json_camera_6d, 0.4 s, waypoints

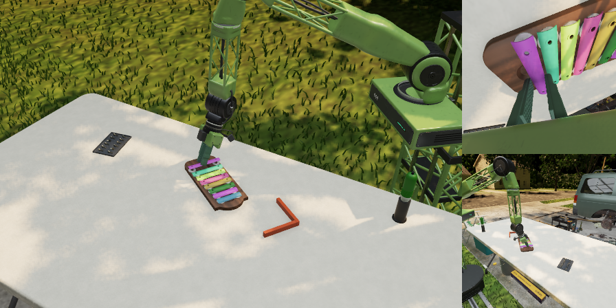R -112 38 1801, -31 92 25, 46 38 -81, 22. Base. Camera 1123, 1 -81 -59
{"arm": {"position": [-0.112, 0.038, 1.801], "rotation": [0.833, 0.139, 0.535, 0.456, 0.376, -0.807], "gripper": 0.022}, "base": [0.000, 0.000, 0.000]}

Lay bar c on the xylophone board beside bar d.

{"arm": {"position": [-0.112, 0.044, 1.804], "rotation": [0.834, 0.142, 0.533, 0.455, 0.368, -0.811], "gripper": 0.016}, "base": [0.000, 0.000, 0.000]}
